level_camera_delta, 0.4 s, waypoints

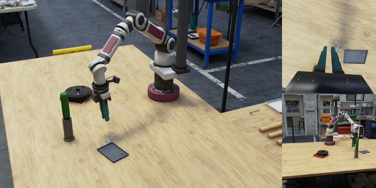R -158 761 1285, 7 99 10, 59 5 -81, 14. Camera 1605, 0 45 89, 100 1 0

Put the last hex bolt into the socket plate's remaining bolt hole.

R533511433494447499500
